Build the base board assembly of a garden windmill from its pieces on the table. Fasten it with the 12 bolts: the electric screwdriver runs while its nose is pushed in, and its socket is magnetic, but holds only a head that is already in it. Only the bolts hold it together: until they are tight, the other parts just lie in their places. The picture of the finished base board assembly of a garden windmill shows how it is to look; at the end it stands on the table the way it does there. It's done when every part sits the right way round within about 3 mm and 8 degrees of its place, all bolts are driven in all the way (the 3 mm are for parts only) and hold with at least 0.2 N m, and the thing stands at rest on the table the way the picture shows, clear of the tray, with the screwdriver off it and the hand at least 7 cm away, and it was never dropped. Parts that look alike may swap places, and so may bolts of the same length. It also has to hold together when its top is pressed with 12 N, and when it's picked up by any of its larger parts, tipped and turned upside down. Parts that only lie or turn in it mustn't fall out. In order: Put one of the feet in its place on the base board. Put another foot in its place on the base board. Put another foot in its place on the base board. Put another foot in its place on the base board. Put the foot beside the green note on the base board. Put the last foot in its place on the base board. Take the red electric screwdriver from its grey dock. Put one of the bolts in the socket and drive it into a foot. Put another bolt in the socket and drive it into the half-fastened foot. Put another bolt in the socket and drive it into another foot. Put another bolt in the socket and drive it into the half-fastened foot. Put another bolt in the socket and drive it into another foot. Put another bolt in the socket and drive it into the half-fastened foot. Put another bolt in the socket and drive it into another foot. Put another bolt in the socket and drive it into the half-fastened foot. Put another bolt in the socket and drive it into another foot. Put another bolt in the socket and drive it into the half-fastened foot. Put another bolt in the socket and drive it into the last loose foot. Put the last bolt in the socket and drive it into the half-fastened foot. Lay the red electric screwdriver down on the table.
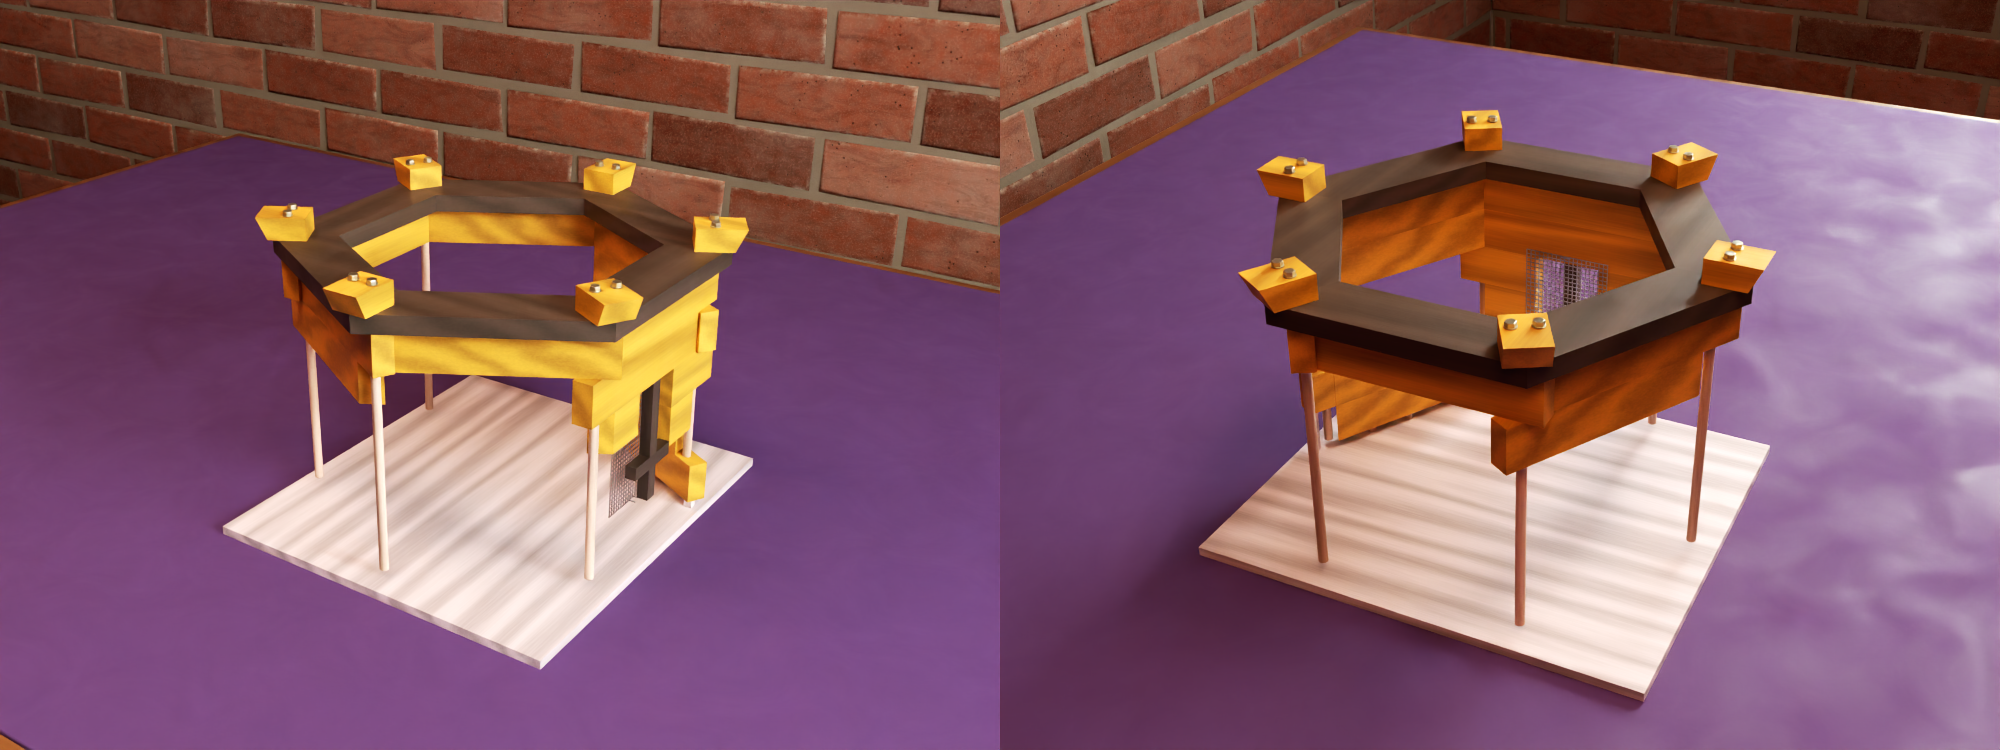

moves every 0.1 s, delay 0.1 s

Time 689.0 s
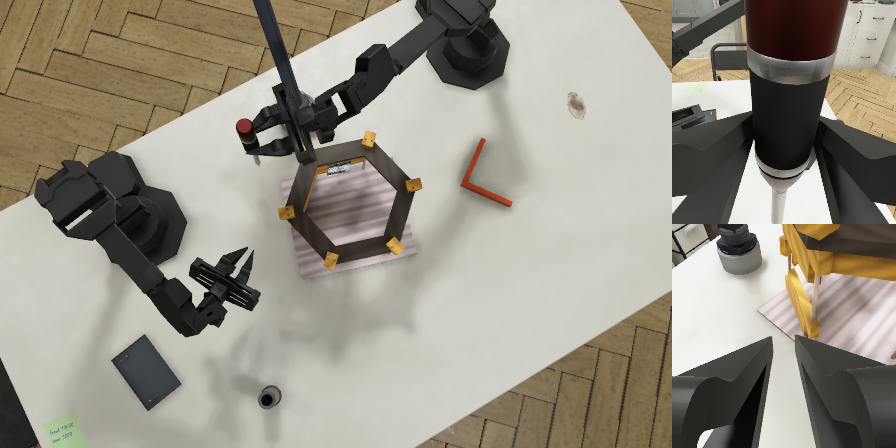C579 R457813288542555572586500449013 L461758332410526465464503593030

R459535443482512512500 L539454489496496503500
R458534445483511512500 L556460482496495503500
R456533446483510513500 L571466479496493502500
R453531447483509513500 L578470480497492502500
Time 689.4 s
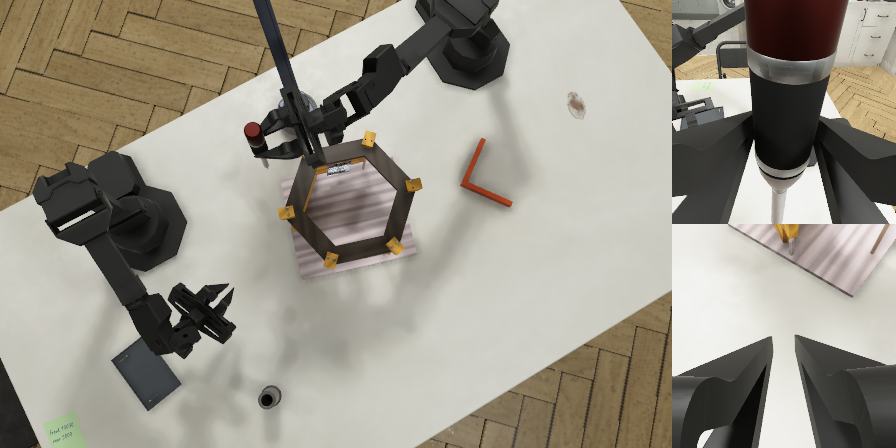C579 R445824270543573553578499438013 L467755329411527463463503593030

R449528449483509513500 L576476485498492502500
R446526452483508513500 L573480490498492502500
R442522455484508514500 L571483494497493503500
R439520459485507514500 L571485497497492503500
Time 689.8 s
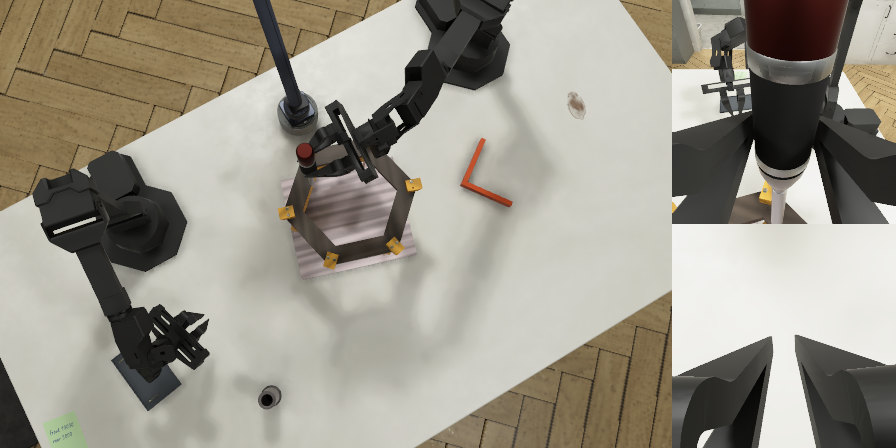C579 R429834254536587534572498430013 L490755319415530456455504589030

R436518463486506515500 L572488502497492503500
R433517466486505515500 L572491507498491504500
R433518470487505515500 L571493512497491504500
R434518473488504515500 L569496514497491504500
